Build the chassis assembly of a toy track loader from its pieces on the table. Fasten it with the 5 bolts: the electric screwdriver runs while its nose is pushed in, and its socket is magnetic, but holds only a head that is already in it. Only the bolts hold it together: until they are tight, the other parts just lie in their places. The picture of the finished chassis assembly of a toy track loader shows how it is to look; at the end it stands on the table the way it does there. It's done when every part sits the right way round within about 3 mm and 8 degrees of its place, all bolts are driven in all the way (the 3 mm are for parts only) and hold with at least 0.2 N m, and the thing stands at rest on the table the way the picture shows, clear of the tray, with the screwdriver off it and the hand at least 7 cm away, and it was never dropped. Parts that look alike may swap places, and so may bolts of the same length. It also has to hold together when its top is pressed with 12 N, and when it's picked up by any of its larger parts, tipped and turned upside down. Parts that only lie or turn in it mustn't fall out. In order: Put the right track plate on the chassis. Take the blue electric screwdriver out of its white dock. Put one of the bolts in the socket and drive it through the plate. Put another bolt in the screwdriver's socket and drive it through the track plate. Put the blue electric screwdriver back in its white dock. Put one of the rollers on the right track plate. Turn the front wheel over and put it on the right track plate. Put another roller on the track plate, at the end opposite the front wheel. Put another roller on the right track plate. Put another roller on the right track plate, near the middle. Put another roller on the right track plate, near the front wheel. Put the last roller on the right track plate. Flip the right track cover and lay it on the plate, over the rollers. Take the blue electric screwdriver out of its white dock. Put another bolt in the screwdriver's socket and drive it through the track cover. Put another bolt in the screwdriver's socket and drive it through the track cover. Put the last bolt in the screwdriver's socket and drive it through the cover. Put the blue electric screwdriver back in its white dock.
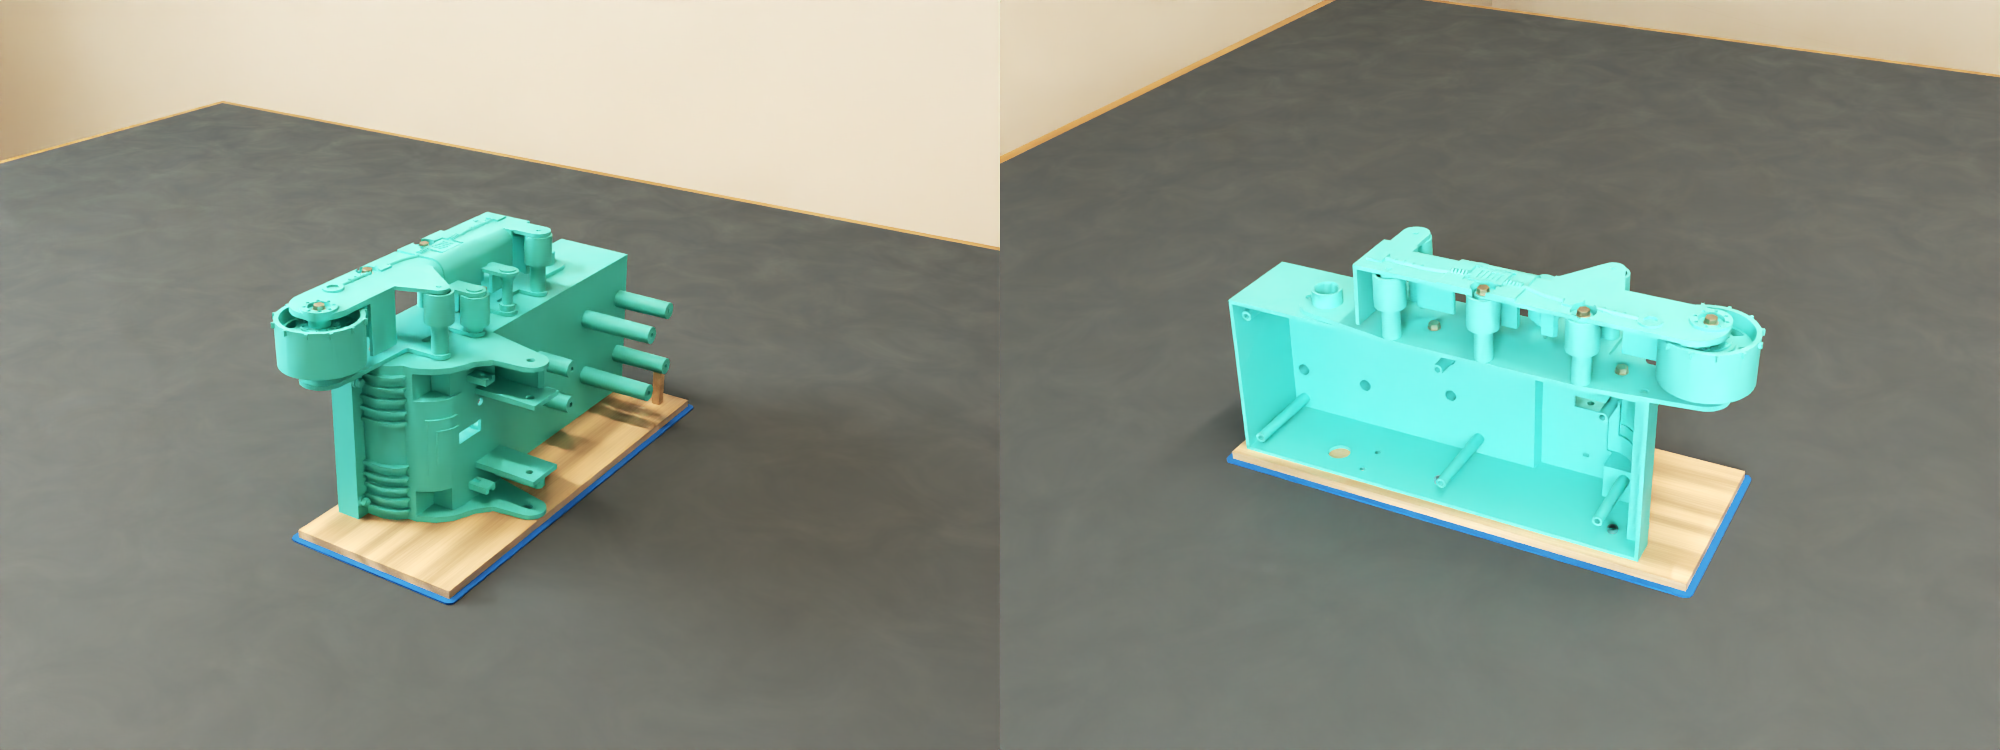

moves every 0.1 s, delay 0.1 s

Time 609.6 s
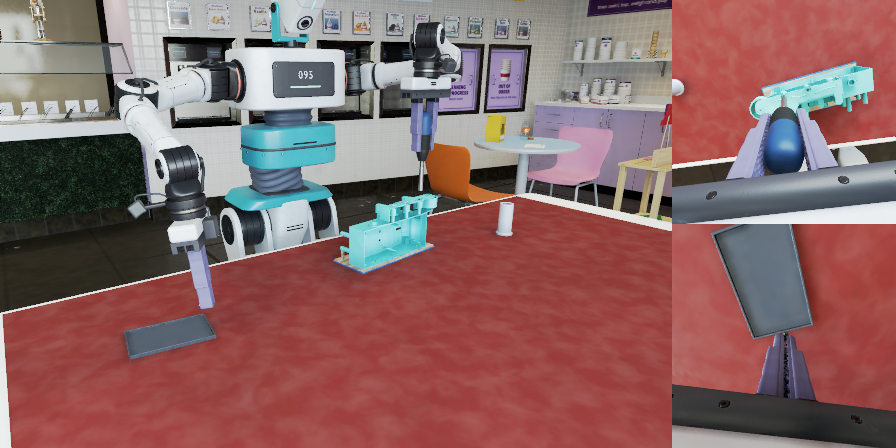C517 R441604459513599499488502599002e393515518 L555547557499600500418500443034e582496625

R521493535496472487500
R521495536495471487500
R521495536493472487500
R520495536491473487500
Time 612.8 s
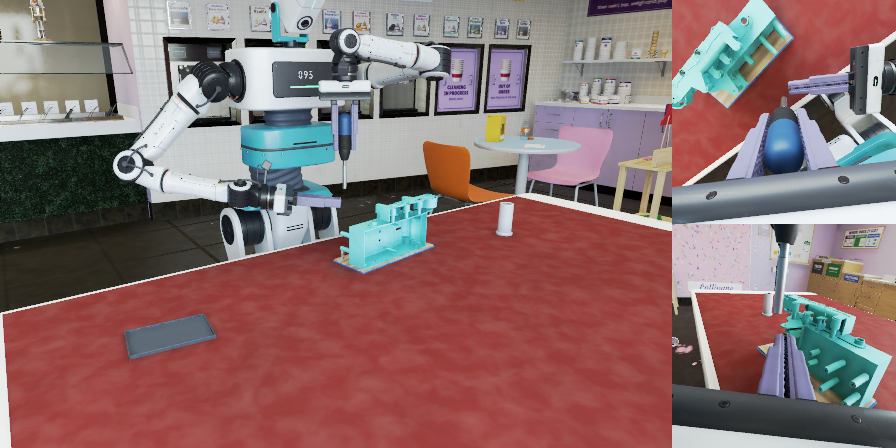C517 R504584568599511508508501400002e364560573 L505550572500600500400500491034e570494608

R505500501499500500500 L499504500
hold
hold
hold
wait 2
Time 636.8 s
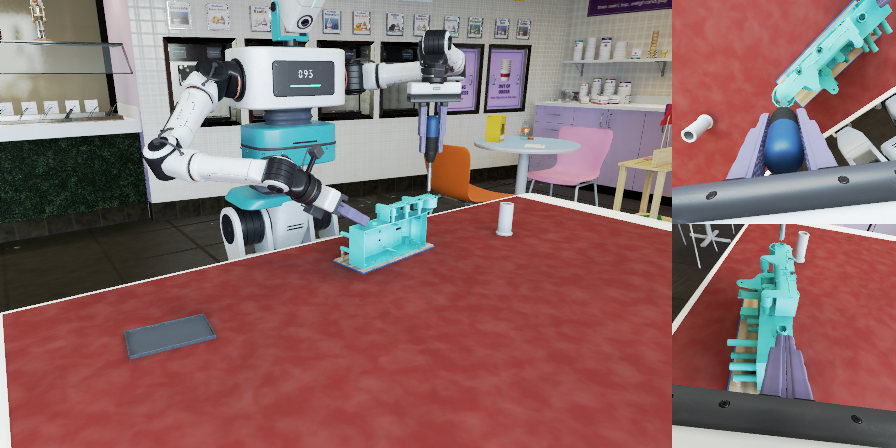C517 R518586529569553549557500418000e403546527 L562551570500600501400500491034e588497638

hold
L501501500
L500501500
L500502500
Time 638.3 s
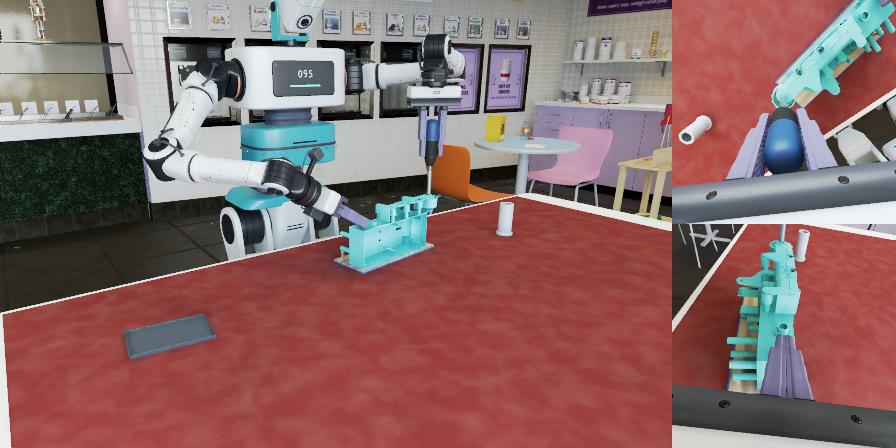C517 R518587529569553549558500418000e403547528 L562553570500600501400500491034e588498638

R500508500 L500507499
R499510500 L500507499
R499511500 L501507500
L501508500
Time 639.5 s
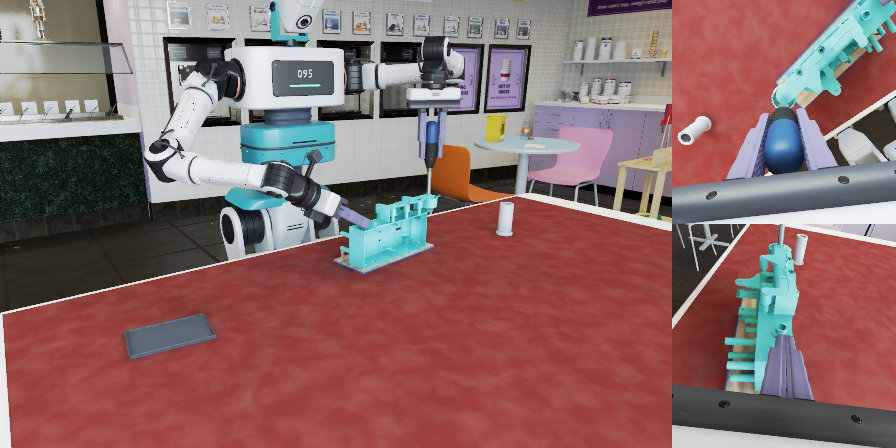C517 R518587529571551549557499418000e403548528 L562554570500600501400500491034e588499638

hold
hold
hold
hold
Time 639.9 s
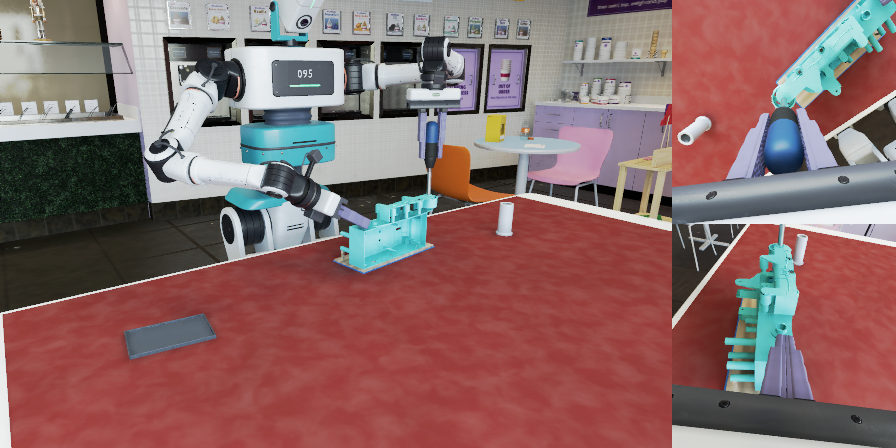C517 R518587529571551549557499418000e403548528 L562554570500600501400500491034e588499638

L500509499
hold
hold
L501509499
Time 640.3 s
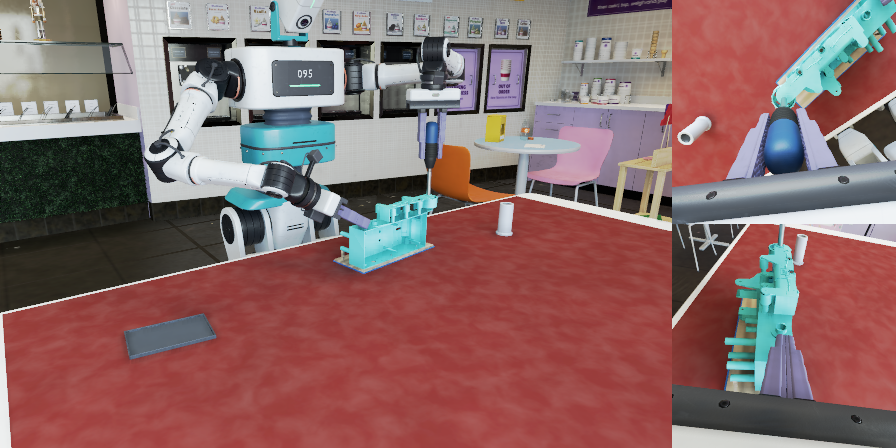C517 R518587529571551549557499418000e403548528 L562554570501600501400501491034e588499638

hold
hold
L501509499
hold
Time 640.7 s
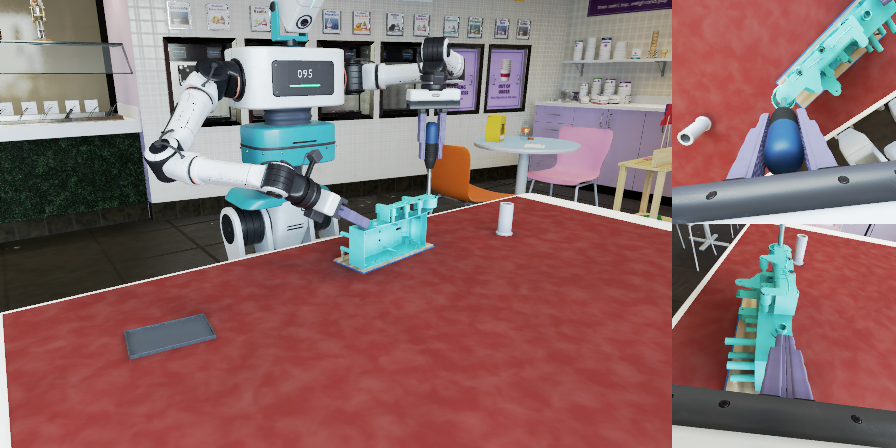C517 R518587529571551549557499418000e403548528 L562555570500600501400501491034e588499638

hold
hold
L500509499
hold
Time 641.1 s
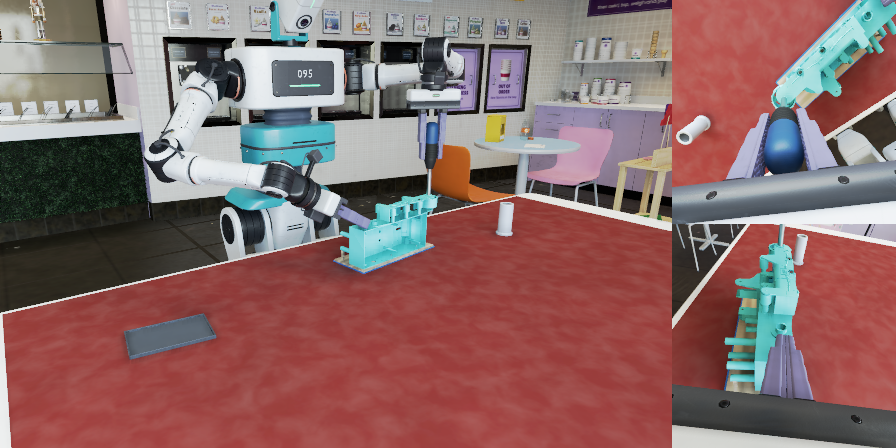C517 R518587529571551549557499418000e403548528 L562555570500600501400500490034e588499638

hold
hold
hold
Re501510505 Le499533496
hold
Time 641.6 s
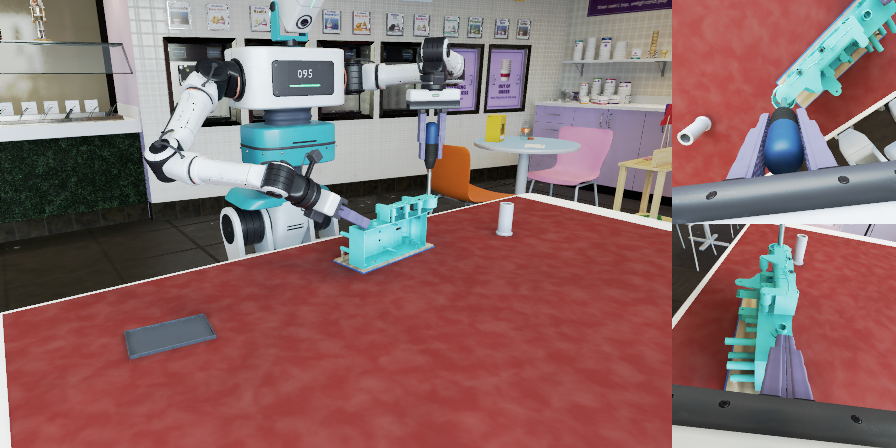C517 R518587529571551549557499418000e403548528 L562555570501600501400501491034e588499638

L501508499
L501507499e501497504
Re500501501 L500505499
R498513501 L500503499e501494502
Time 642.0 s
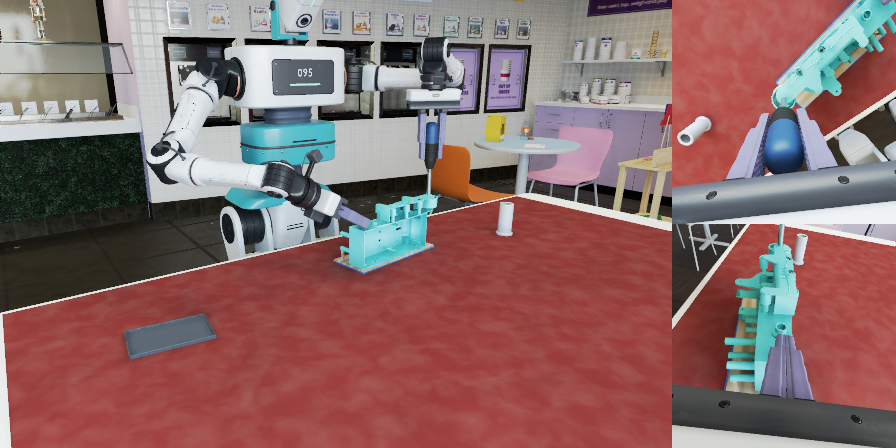C517 R518587529571551549557499418000e404549529 L562555570500600501400501491034e588506637

R498512501 L500500499
R498510501499500503500 L501498499
R498508501 L501496499e500494502
R498505500 L500493499
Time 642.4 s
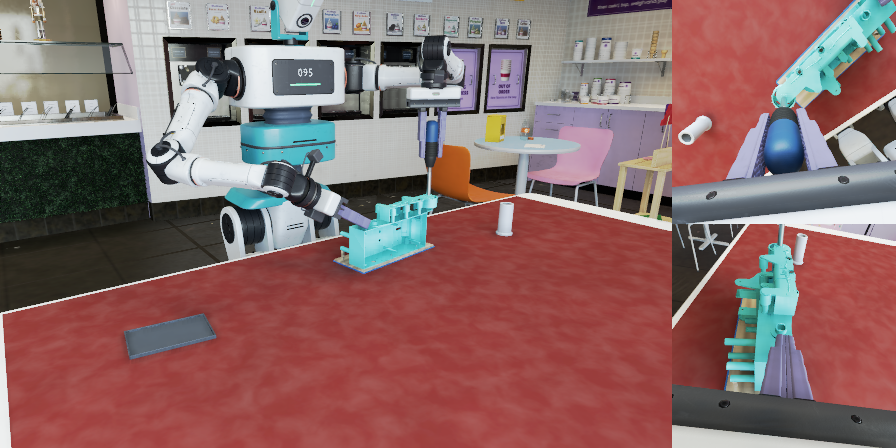C517 R519587529571551549557499418000e404549530 L562554570500600501400500491034e588504637

R498503500 L500491499e500490501
R498500500 L500493500
R499499501 L501497501
R500498501
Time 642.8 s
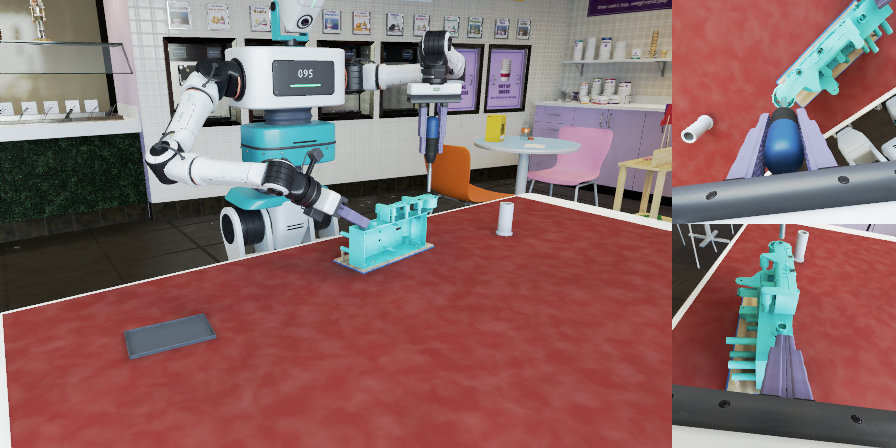C517 R518587529570553549557500418000e403549529 L562551570500600501400500491034e588500637

R500498500 L500498500
hold
hold
hold
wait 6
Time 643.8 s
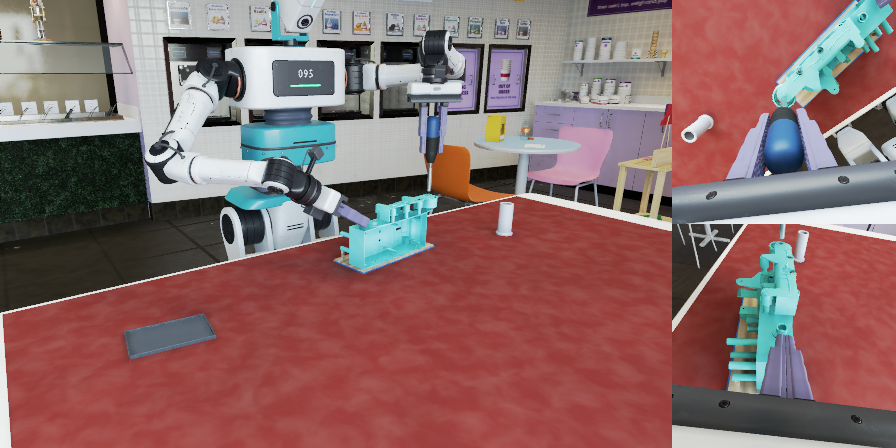C517 R518587529569553549557500418000e403549529 L563551570500600501400500491034e588500638

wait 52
R500499500 L500498500
R500497500 L500497500
R498494500 L501495500
R496491499501501502500 L503495501
R491487496502503505500 L510496504
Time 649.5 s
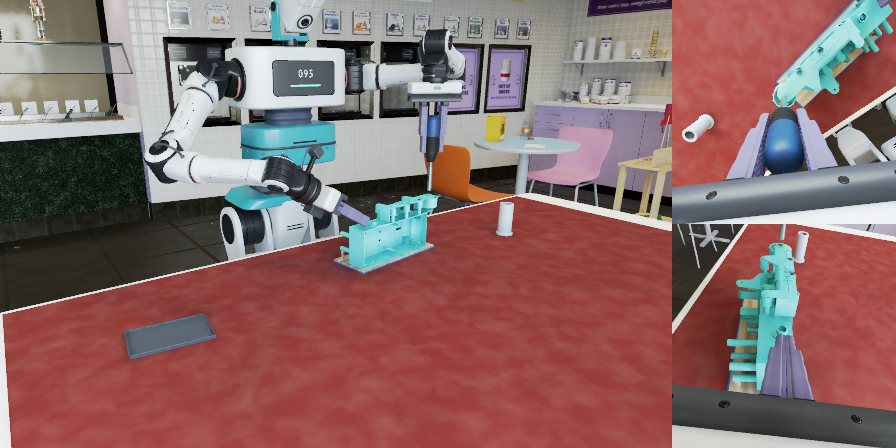C517 R518586529569553549557500418000e403548528 L563550570500600501400500491034e588499638

R484483492503505508500 L520497508
R476480489504507511500 L529500511
R469478486505509514500 L537503514
R463477483506512517500 L543506516
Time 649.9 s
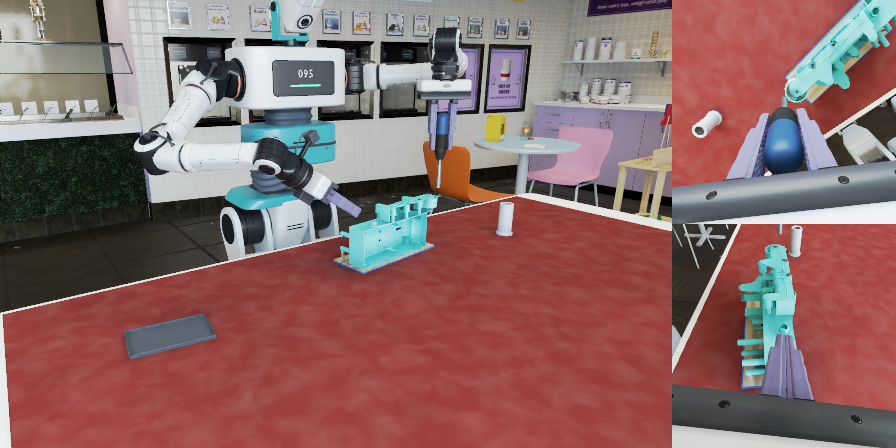C517 R513579527567558546552508415000e397542526 L569549572500600501400500491034e589500643

R459476482506514519500 L547508518
R457476481506515519500 L550509519
R457476480506515518500 L551509519e502501520
R458476480505515518500 L549508519
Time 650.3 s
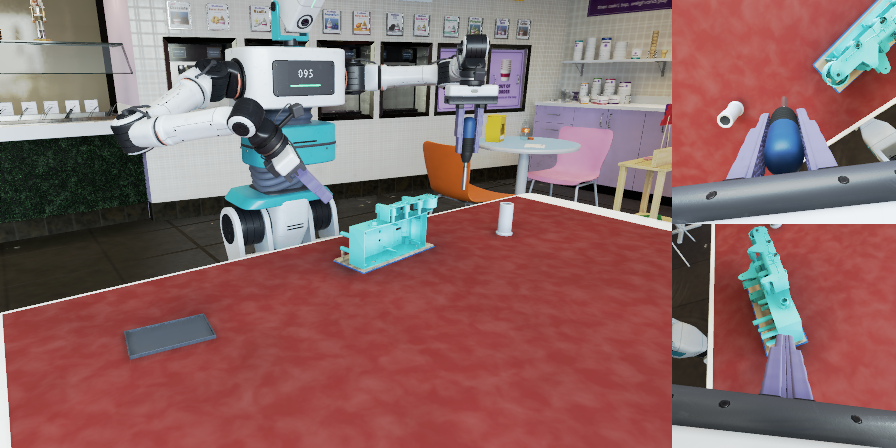C517 R493568518557573538526528408000e387530524 L592553581500600501400500491034e591502653

R459476482504516517500 L548507519
R463479485503515515500 L545508518500501500500
R470483488503512512500 L541509517
R478488491502508509500 L534509514
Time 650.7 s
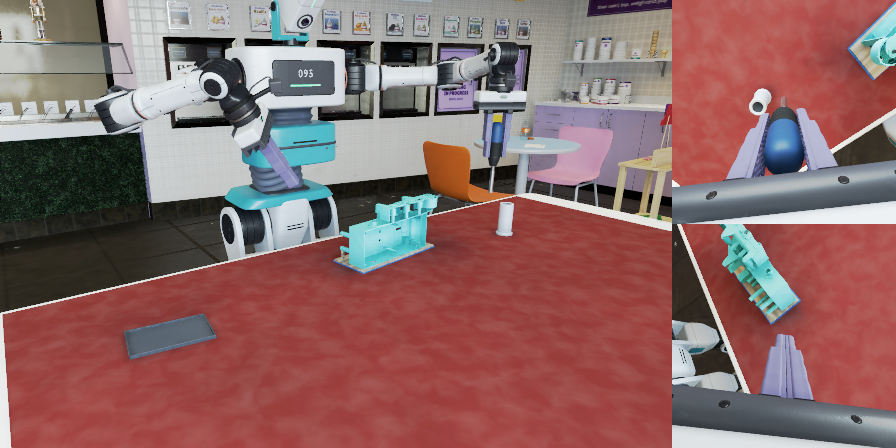C517 R476557510546584530495536407000e380520524 L613557589499600501400499492034e592503659

R485491493501505506500 L526509511
R492495496501503504500 L517506507
L508504504
R500500500500500500500 L503502501
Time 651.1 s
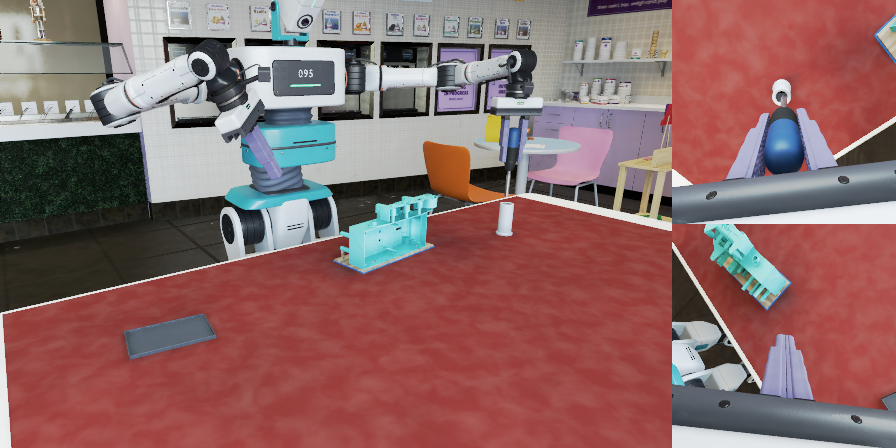C517 R468553506540587528482537409000e379517524 L625561595499600501400499492034e592504660

hold
hold
hold
hold
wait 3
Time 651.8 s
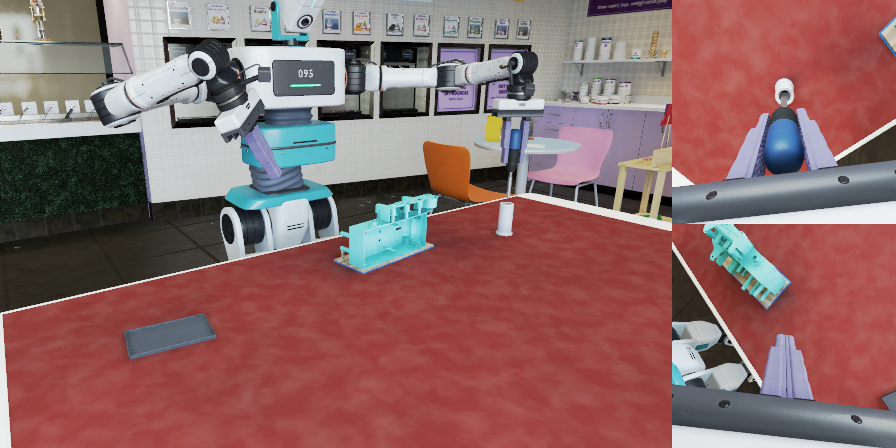C517 R469553506540587528482537409000e379517524 L626562595499600501400500492034e592504660

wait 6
L499502500
L499505500
L498511500
L498518500
L499524499
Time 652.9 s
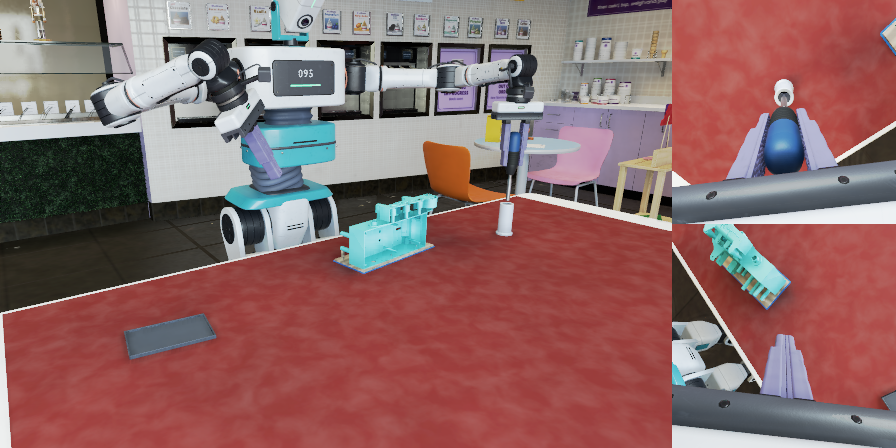C517 R468553506540587528482537409000e379517524 L625565595499600501400500492034e592505661

L499528499
L499528499
L500525500
L501521500
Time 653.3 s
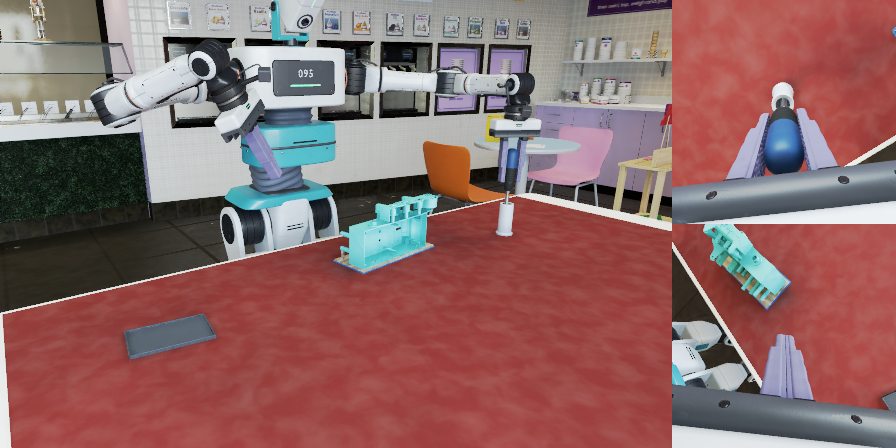C517 R469553506540587528482537409000e379517524 L625577595499600501400499492034e591510661

L500518500
L500513500
L500510500
L500506500
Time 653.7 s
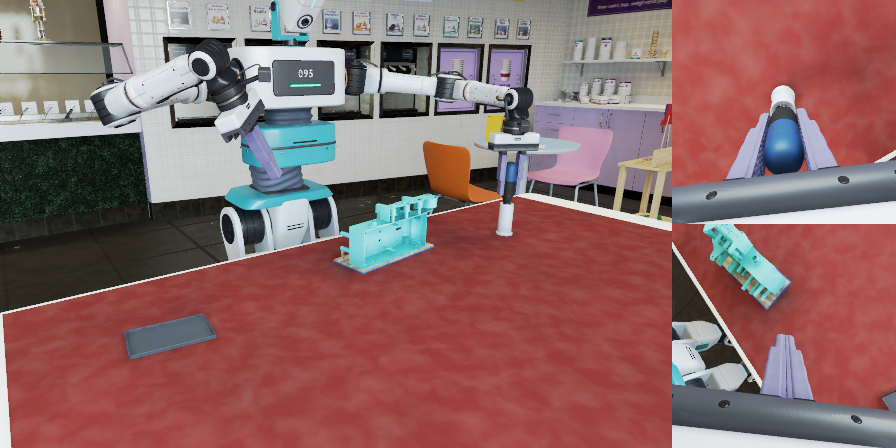C517 R469553506540587528482537409000e379517524 L625586595499600501400500492034e591513660

L500503500
L499501500
hold
hold
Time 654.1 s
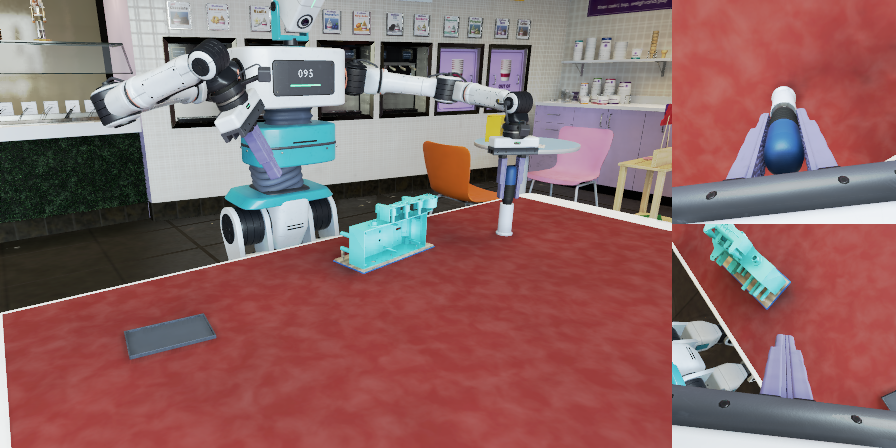C517 R469553506540587528482537409000e379517524 L625588595500600501400500492034e591513660

hold
hold
L499500499500500500526
hold
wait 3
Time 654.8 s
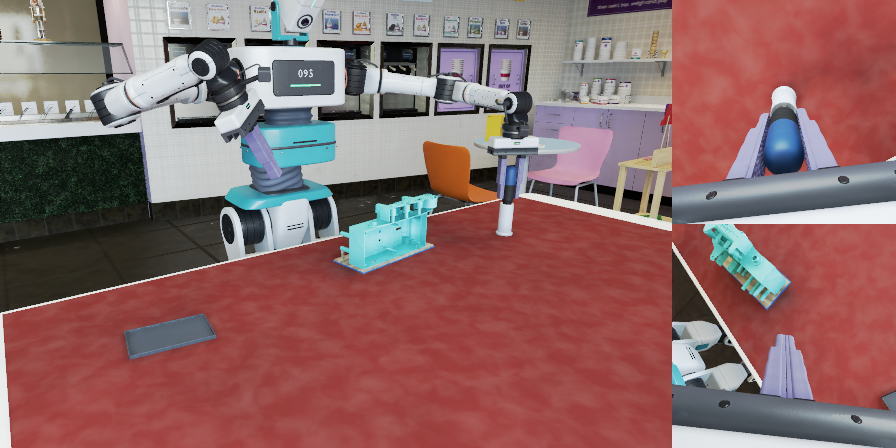C517 R468553506540587528482537409000e379517524 L625588595500600501400500492037e591513660

hold
L500499501
L500495501
L500490501
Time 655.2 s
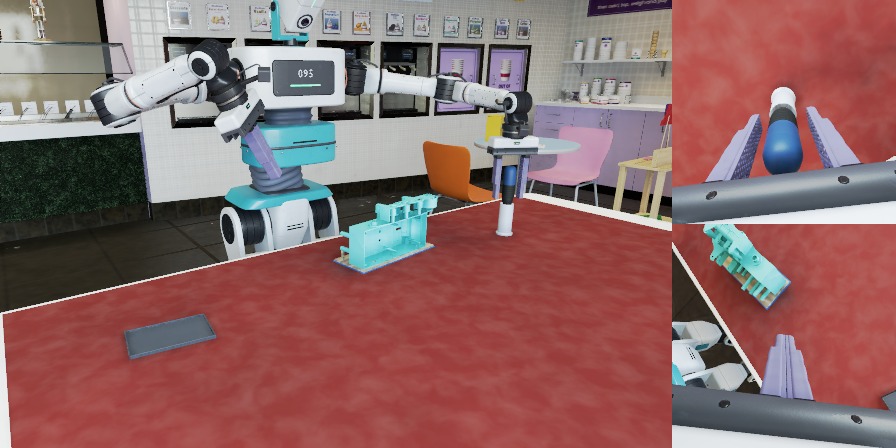C517 R468553506540587528482537409000e379517524 L625588595500600501400500492060e591513660

L500484501
L500478500
L500471500
L500468500
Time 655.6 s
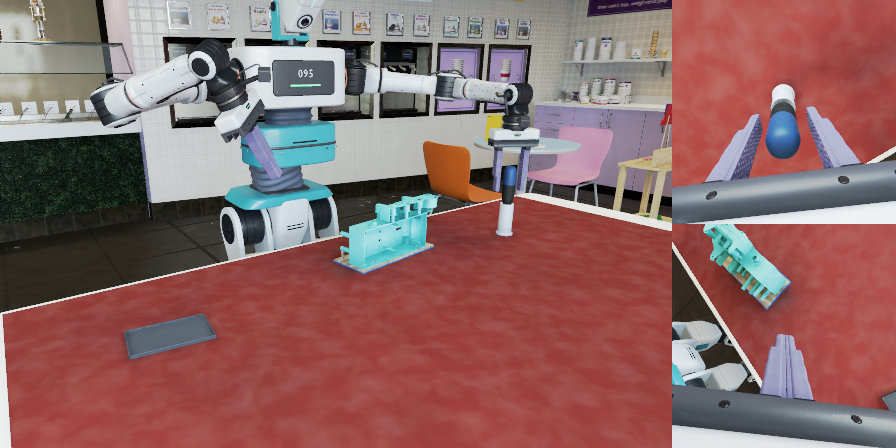C517 R468553506540587528482537409000e379517524 L625581595500600501400500492060e591511661

L500467500e501485497
Re500501500 L500469499
L500474499e500490496
Re500503499 L500481500
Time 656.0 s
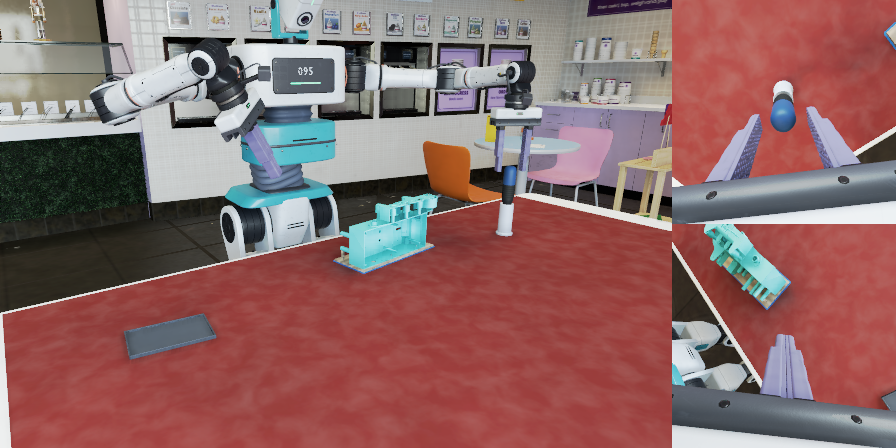C517 R468553506540587528482537409000e379516524 L625567594500600500400500492060e592506661

L500486500e500492497
Re501504499 L499494500
L500496499e500495499
Re500504499
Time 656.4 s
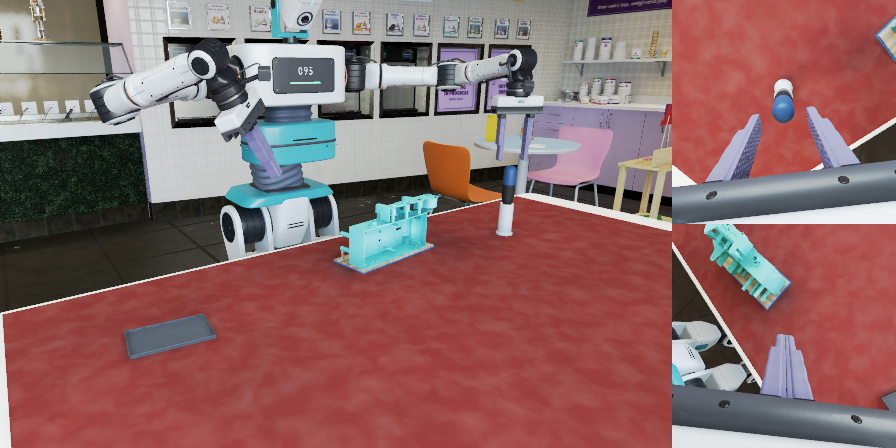C517 R468553506540587528482537409000e379516524 L625560594500600501400500492060e592504660

Le500497499
Re501504499
Le500497500
Re500503499
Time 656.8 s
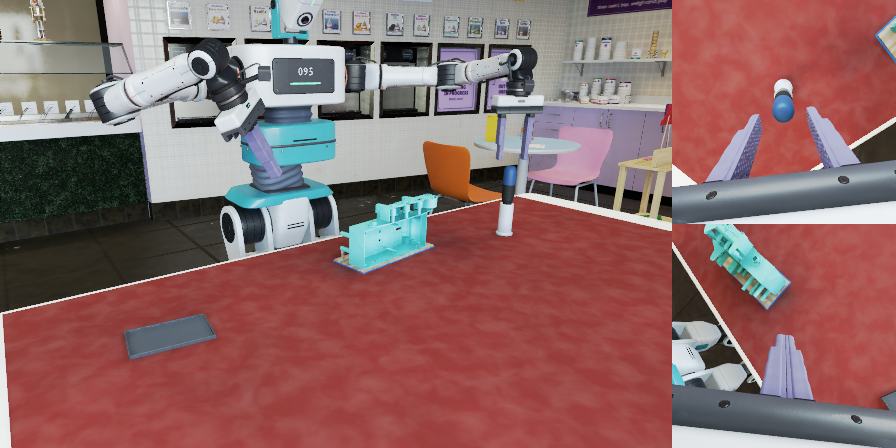C517 R468553506540587528482537409000e379516524 L625560594500600501400500492060e592504660

Le500496500
Re501503500
hold
hold
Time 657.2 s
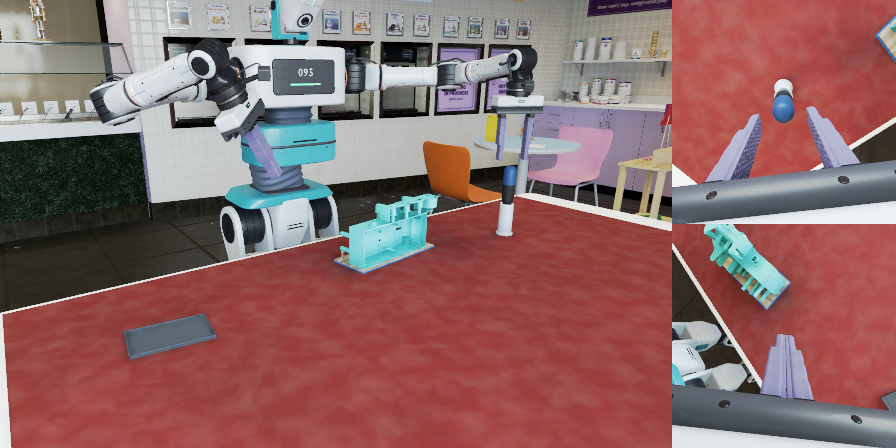C517 R468553506540587528482537409000e379516524 L625560594500600501400500492060e592503660

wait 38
R500500500500500500540
R500500500500500500540
R500500500500500500540
R500500500500500500540
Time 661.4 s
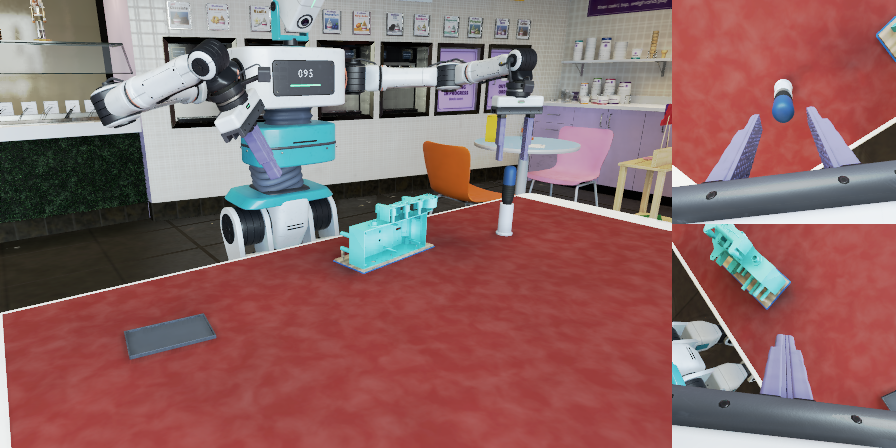C517 R468553506540587528482537409000e380517524 L625560594500600501400500492060e592504660

R500500500500500500540
R500500500500500500540
R500500500500500500523
hold
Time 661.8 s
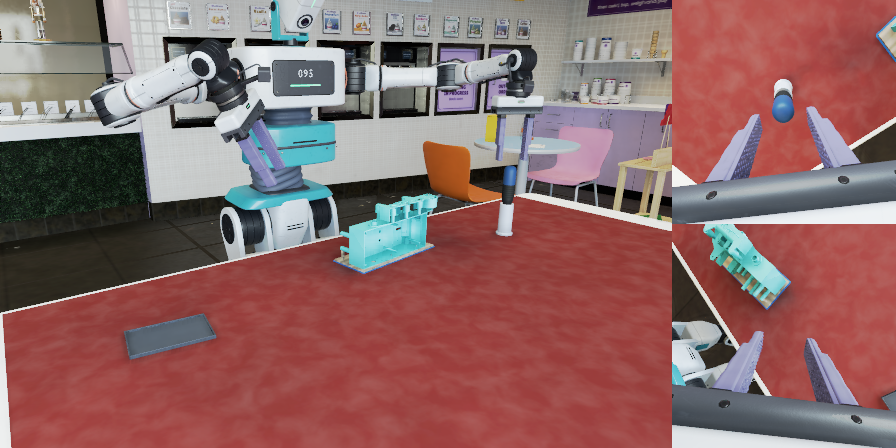C517 R468553506540587528482537409060e379517524 L625560594500600501400500492060e592504660

hold
hold
hold
hold
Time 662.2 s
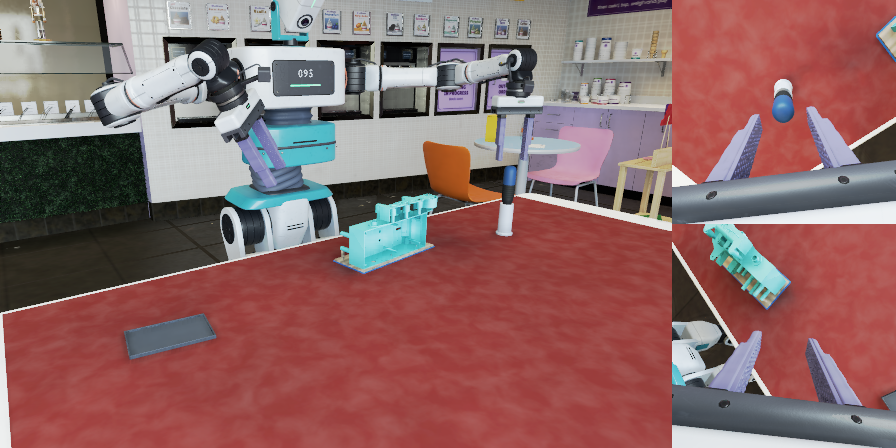C517 R468553506540587528482537409060e379517524 L625560594500600501400500492060e592504660

hold
hold
hold
hold
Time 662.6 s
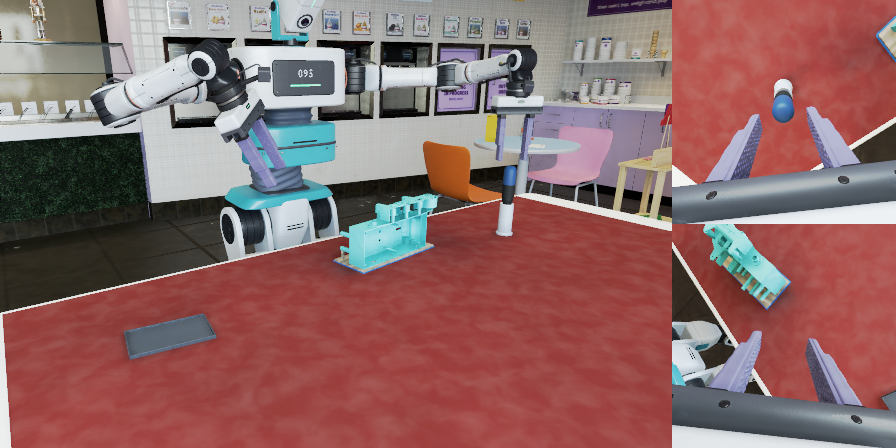C517 R468553506540587528482537409060e379517524 L625560594500600501400500492060e592504660

done
